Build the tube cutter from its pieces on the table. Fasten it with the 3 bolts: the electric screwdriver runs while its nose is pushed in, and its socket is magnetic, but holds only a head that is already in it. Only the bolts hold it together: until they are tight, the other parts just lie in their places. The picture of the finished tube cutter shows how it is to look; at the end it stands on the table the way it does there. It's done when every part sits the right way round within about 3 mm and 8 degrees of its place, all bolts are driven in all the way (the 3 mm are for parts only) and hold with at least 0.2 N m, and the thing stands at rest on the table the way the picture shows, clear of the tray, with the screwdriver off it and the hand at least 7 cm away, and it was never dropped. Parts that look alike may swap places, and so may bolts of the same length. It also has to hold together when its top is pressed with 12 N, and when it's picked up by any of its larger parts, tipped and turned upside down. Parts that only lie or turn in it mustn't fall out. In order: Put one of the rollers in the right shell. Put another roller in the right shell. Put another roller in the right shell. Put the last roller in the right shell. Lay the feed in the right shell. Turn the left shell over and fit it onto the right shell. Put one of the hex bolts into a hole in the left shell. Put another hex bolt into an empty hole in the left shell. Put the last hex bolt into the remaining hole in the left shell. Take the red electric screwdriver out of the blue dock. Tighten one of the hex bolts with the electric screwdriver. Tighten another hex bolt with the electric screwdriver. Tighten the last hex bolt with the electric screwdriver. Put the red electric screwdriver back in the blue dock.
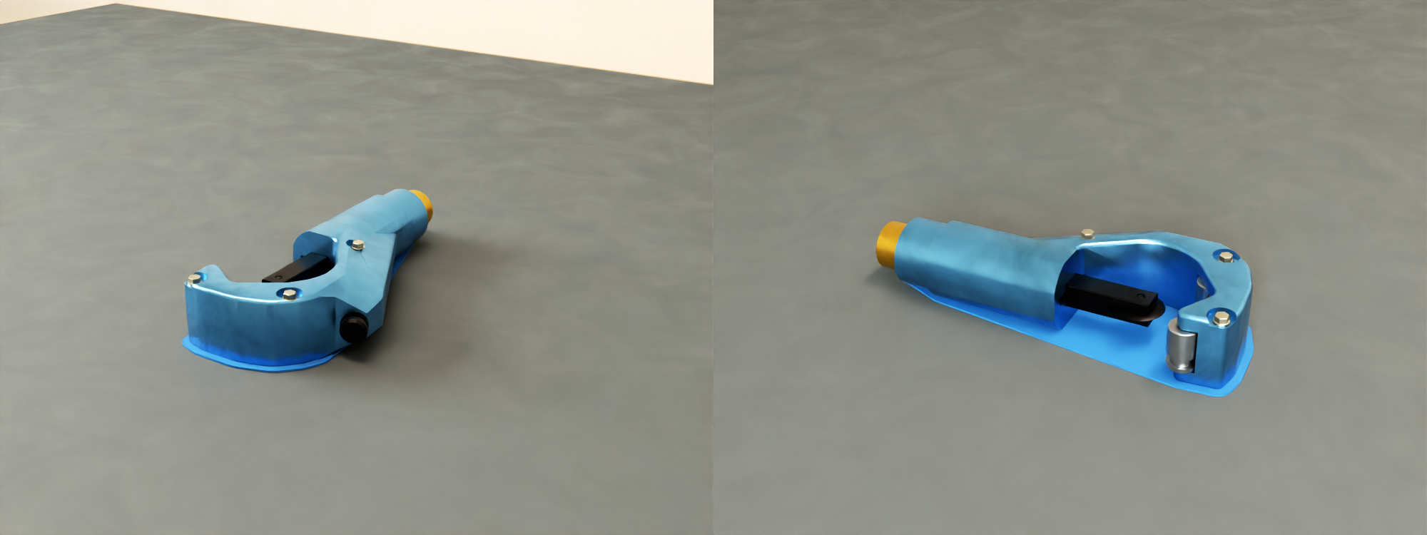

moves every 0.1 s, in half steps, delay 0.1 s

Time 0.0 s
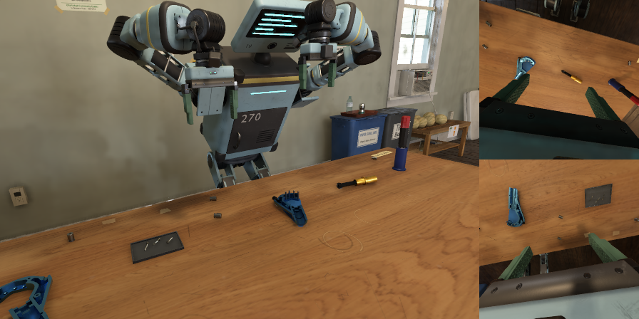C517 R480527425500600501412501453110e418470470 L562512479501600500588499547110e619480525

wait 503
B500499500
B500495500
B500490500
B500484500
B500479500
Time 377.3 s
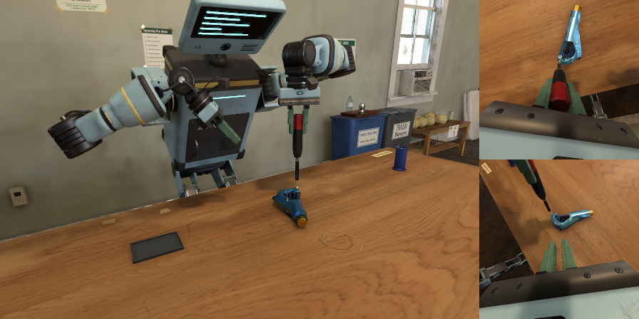C517 R496544439564577504506501400012e391532426 L540543450499600500400499503027e590492510

L500508494
L500508500
L498508501
L500508500
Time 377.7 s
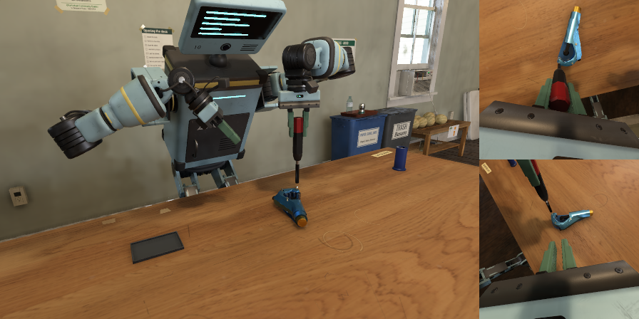C517 R496544439564577504506501400012e391532426 L540545449500600500400500503027e589493508

L500508500
L500508500
L500508500
L500508500
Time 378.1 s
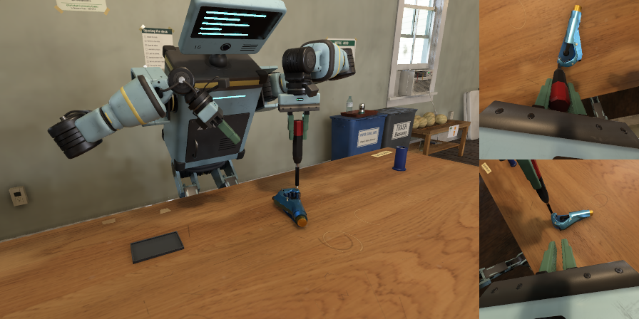C517 R496544439564577504506501400012e391532426 L540547449499600500400499503027e589494508

L501506502
L500508500
L500508500
hold
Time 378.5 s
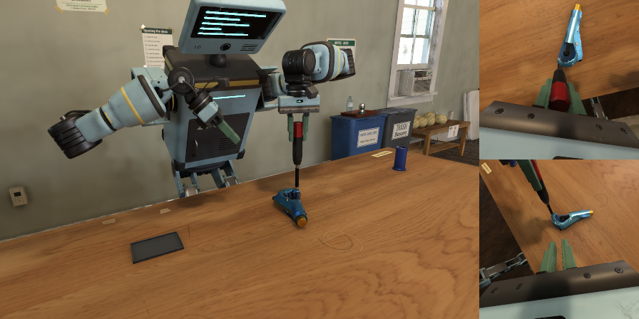C517 R496544439564577504506501400012e391532426 L540548449499600500400499503027e590495508

hold
hold
L502508499
hold
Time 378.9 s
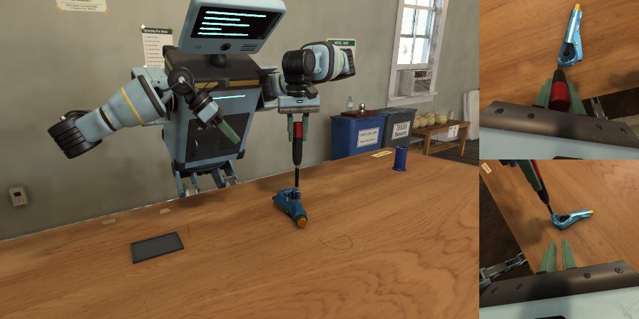C517 R496544439564577504506501400012e391532426 L540548449499600500400499503027e590495508

hold
hold
hold
hold
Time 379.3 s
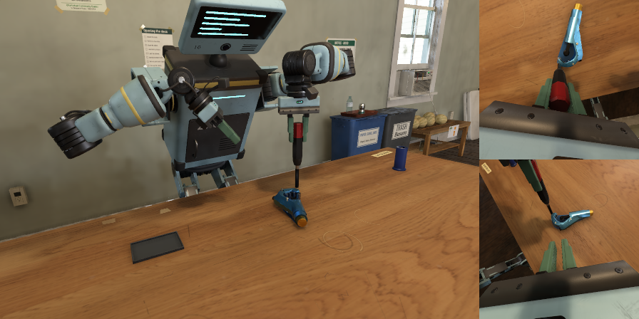C517 R496544439564577504506501400012e391532426 L540548449499600500400499503027e590495508

hold
L499506498
hold
L500506500
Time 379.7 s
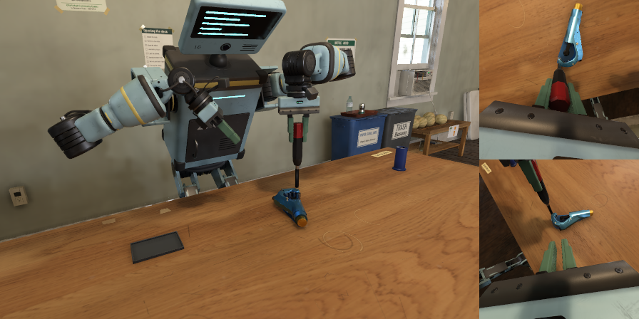C517 R496544439564577504506501400012e391532426 L540548449499600500400499503027e590495508

L500506500
hold
hold
L499508498
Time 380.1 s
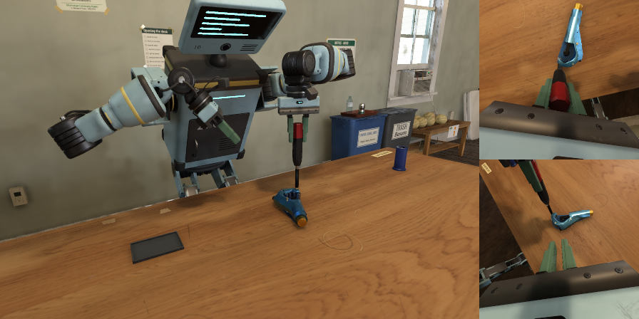C517 R496544439564577504506501400012e391532426 L540549449500600500400500503027e590495508

hold
hold
hold
hold
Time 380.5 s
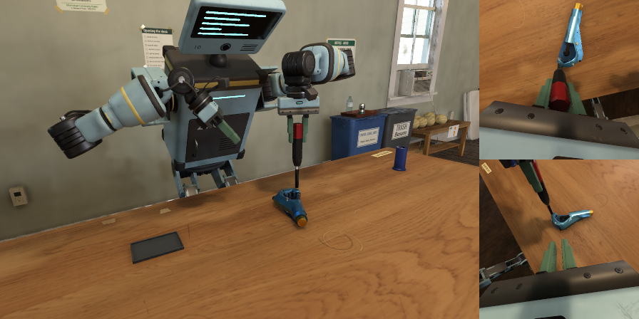C517 R496544439564577504506501400012e391532426 L540549449500600500400500503027e589495508

hold
hold
hold
L502506499
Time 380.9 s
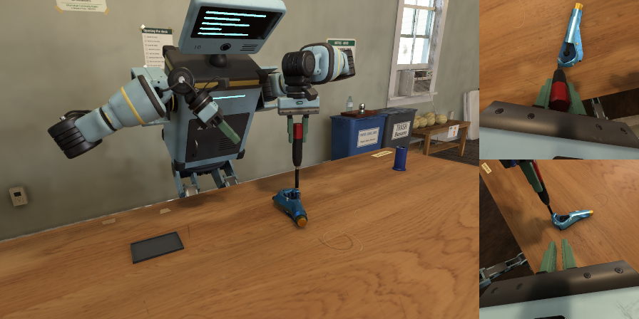C517 R496544439564577504506501400012e391532426 L540549449500600500400500503027e589495508

L502508499
L500510500
hold
hold
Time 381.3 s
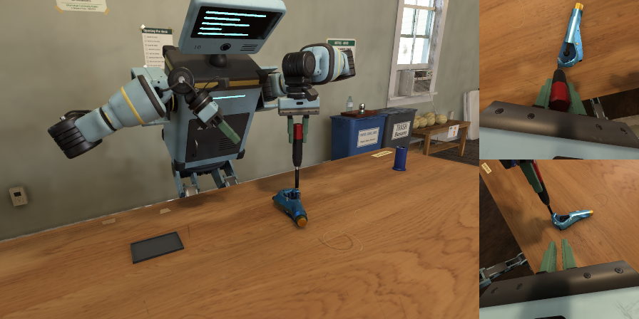C517 R496544439564577504506501400012e391532426 L540549449500600500400500503027e590496508

hold
L500510500
hold
hold
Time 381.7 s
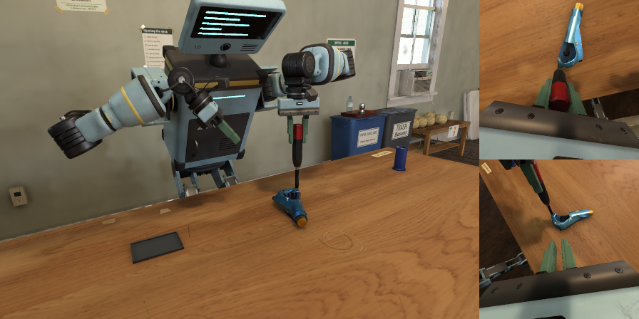C517 R496544439564577504506501400012e391532426 L540550449500600500400500503027e590496508

L501510498
hold
hold
L500510500
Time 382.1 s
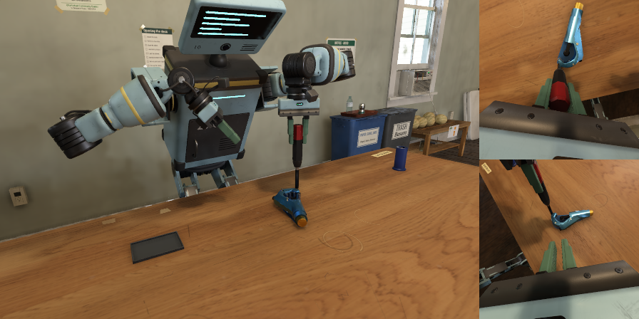C517 R496544439564577504506501400012e391532426 L540550449499600500400499503027e590496508

hold
hold
hold
L500510500
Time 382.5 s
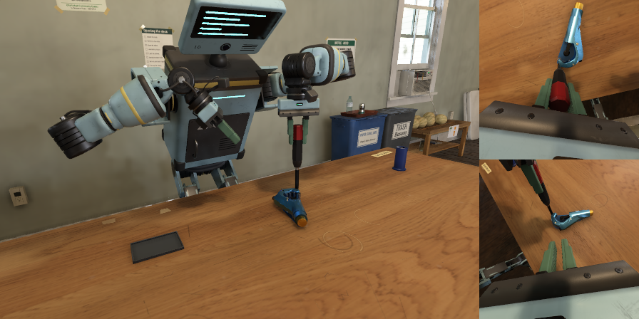C517 R496544439564577504506501400012e391532426 L540550449500600500400500503027e590496508

hold
hold
L499510498
hold
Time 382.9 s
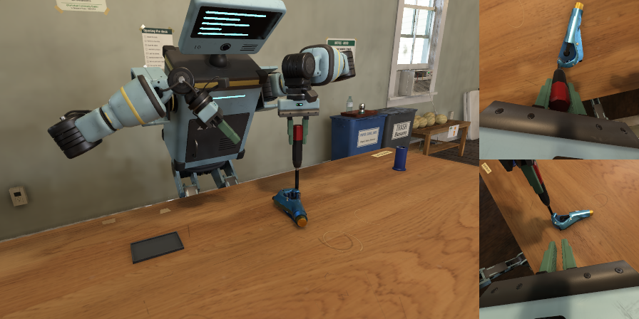C517 R496544439564577504506501400012e391532426 L540550449500600500400500503027e590496508

L500510500
L502510499
hold
hold
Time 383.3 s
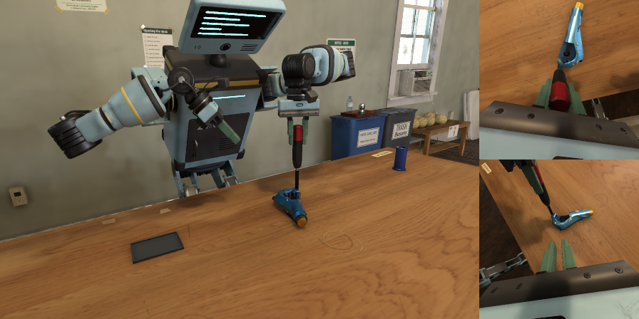C517 R496544439564577504506501400012e391532426 L540550449500600500400500503027e590496508

L500510500
hold
hold
L499510498
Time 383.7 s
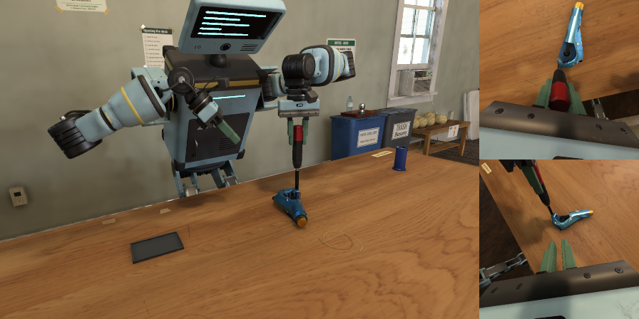C517 R496544439564577504506501400012e391532426 L540551449499600500400500503027e590496508

hold
L500510500
L500510500
hold
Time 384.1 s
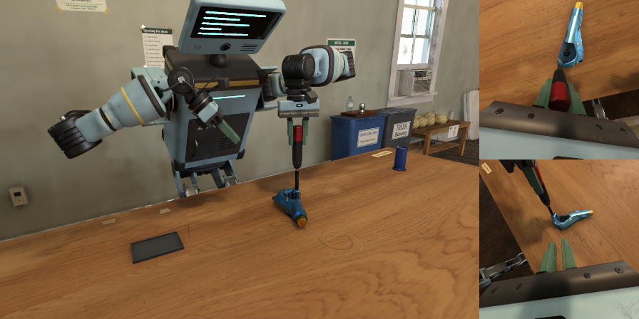C517 R496544439564577504506501400012e391532426 L540551449500600500400500503027e590496508

hold
hold
L500510500
hold
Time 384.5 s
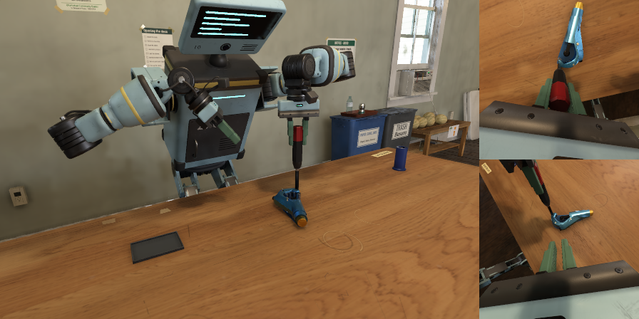C517 R496544439564577504506501400012e391532426 L540551449500600500400500503027e590496508

hold
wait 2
Le505622482
hold
L504506499
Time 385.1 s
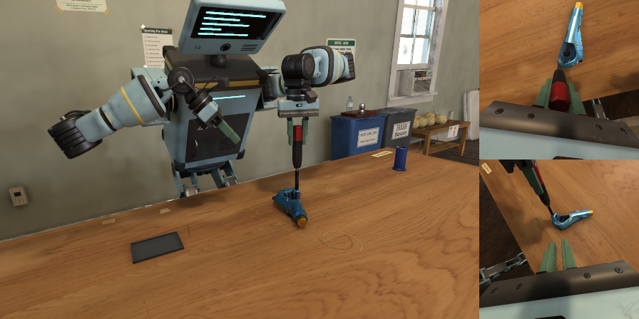C517 R496544439564577504506500400012e391533426 L539551449501600500400501504027e590503506

L504504499
L502496499
L499486498
L493480498e496478499
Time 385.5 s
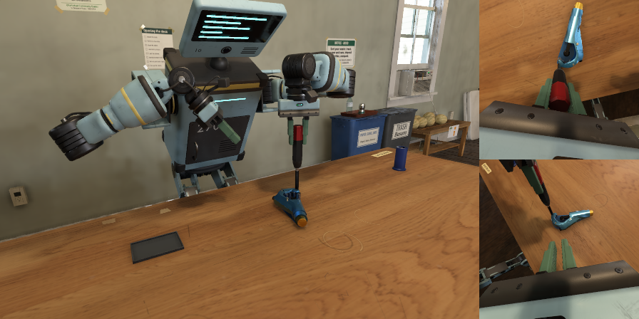C517 R496544439564577504506501400012e392533425 L540550449499600500400499503027e590511505

L485472500e493462498
L475476501
L465482499
L460482497
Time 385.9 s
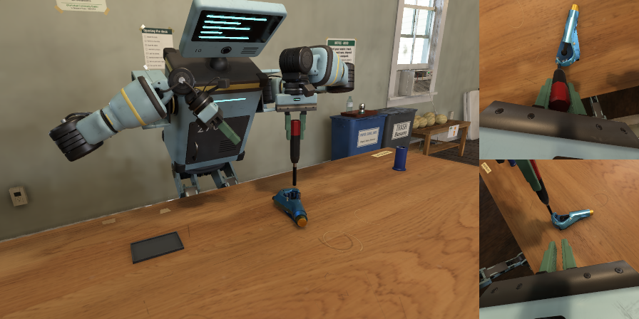C517 R496544439563577504506501400012e392534425 L537546449500600500400500503027e589506504

L458490499
L468494498
L481496497
L493498498
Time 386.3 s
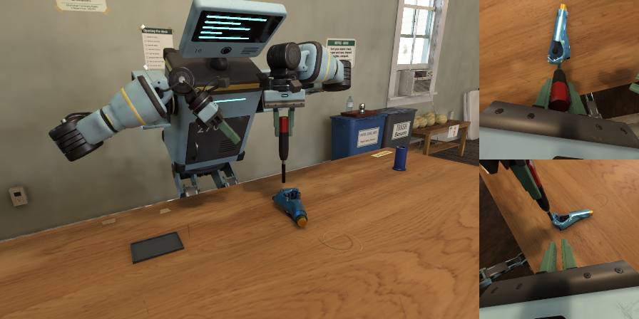C517 R496544439564577504506501400012e392534425 L529543448500600500400500503027e584504500

L498498501
hold
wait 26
L499500496
L499504490
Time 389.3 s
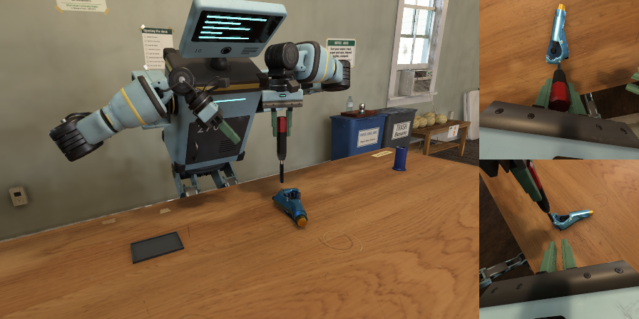C517 R496544439564577504506501400012e392534425 L528543448499600500400499503027e583504500

L501508487
L500508492
L499508498
L500508500
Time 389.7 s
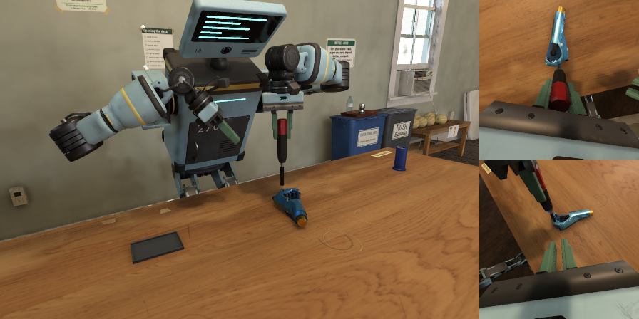C517 R496544439564577504506501400012e392534425 L528545446500600500400500503027e583505499

L500508500
L500506500
L500506500
L500508500
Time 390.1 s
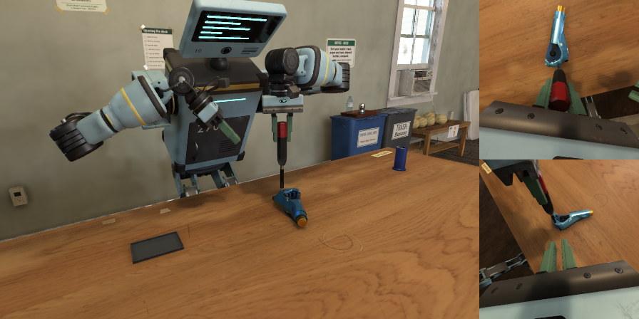C517 R496544439564577504506501400012e392534425 L528547446499600500400499503027e583506499

L500508500
L500510500
L500508500
hold
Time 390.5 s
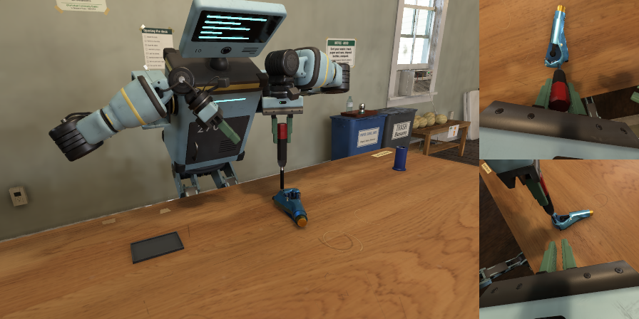C517 R496544439564577504506501400012e392534425 L528548446500600500400500503027e583506499

hold
L502508501
hold
hold
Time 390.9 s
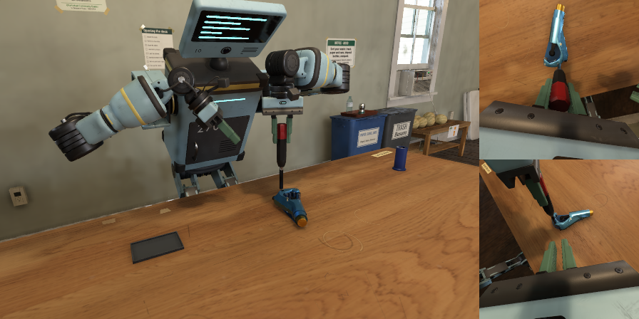C517 R496544439564577504506501400012e392534425 L527548446499600500400499503027e583507499

hold
hold
hold
hold
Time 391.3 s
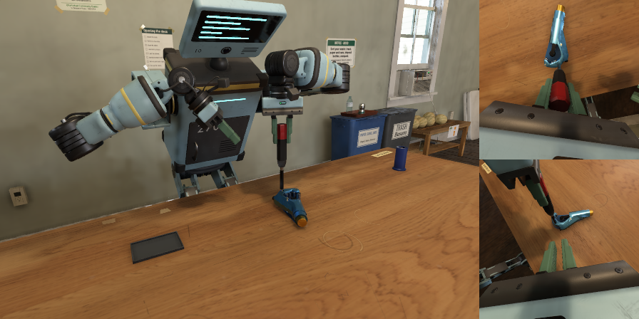C517 R496544439564577504506501400012e392534425 L527548446499600500400499503027e583506499

hold
hold
L502508499
hold
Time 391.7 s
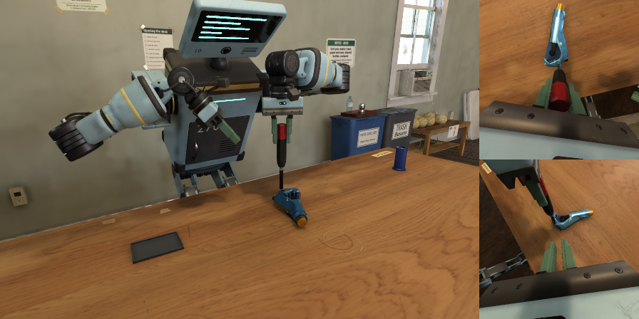C517 R496544439564577504506501400012e392534425 L528548446499600501400499503027e583507499

hold
hold
hold
hold
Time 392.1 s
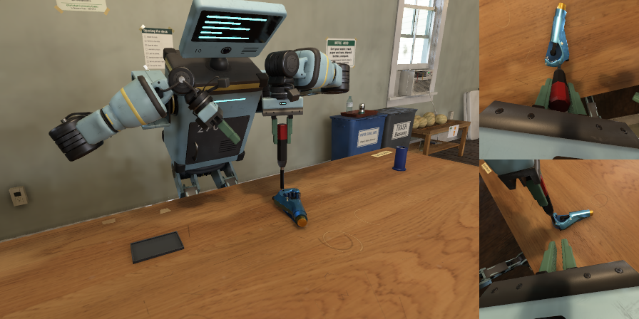C517 R496544439564577504506501400012e392534425 L528548446500600500400500503027e583506499

hold
hold
hold
hold
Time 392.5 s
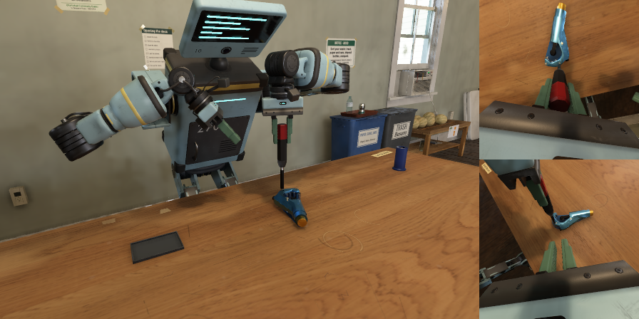C517 R496544439564577504506501400012e392534425 L528548446500600500400500503027e583506499

hold
hold
L504508499
hold
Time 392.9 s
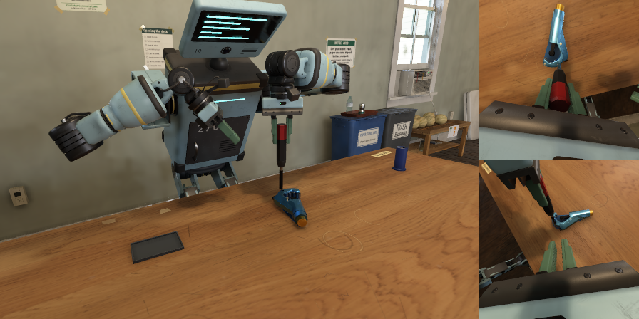C517 R496544439564577504506501400012e392534425 L527548446499600500400498503027e583507499

hold
L500508500
L502510501
L506510498
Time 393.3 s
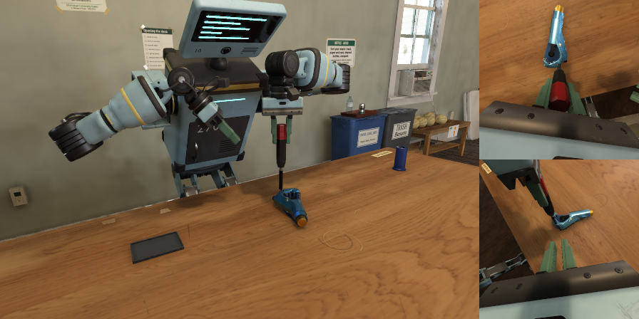C517 R496544439564577504506501400012e392534425 L527548446498600499400498503027e583507499

hold
L498510499
hold
hold
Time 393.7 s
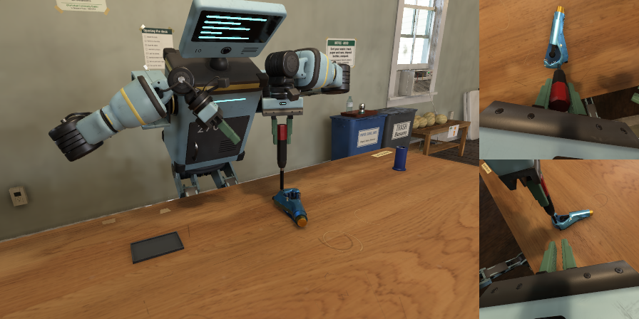C517 R496544439564577504506501400012e392534425 L527549446499600499400499503027e583507499

hold
hold
hold
L500510500
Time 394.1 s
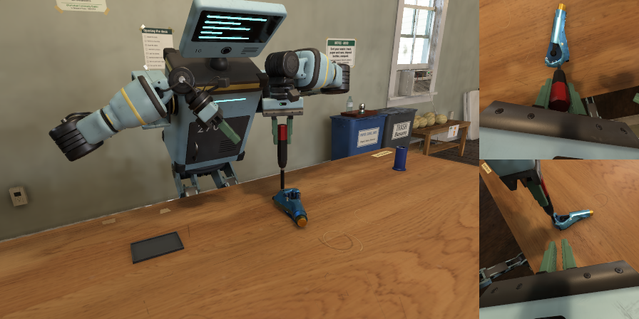C517 R496544439564577504506501400012e392534425 L528549446500600500400500503027e583507499

hold
L504512501
hold
hold
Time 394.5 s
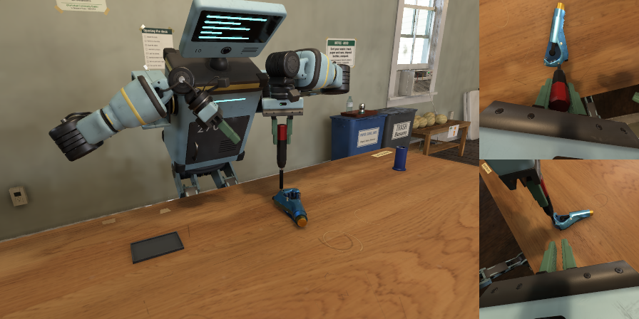C517 R496544439564577504506501400012e392534425 L528549446498600501400498503027e583507499

L494510500
hold
hold
hold
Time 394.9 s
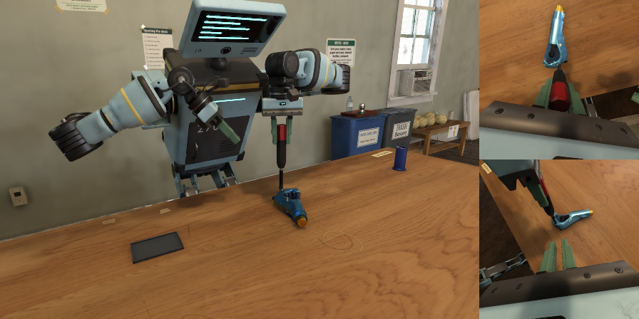C517 R496544439564577504506501400012e392534425 L527549446498600499400498503027e583507499

hold
hold
L500512500
hold
